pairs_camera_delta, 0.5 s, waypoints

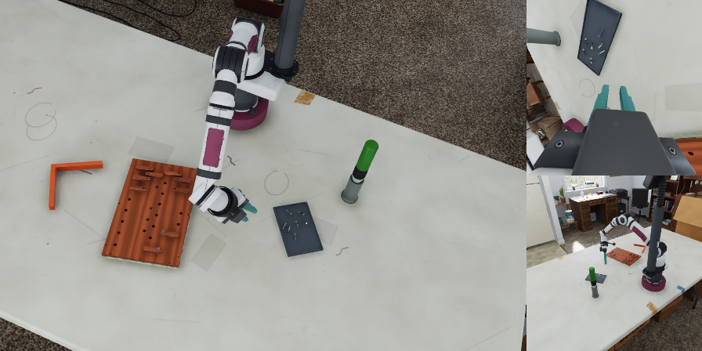R -38 96 1388, 35 23 91, -73 68 11, 20. Camera 1255, 11 -57 -82

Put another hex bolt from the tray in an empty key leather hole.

position x=+78 y=-9 z=+27 rotation rx=+13.7 ry=-32.2 rz=+6.1
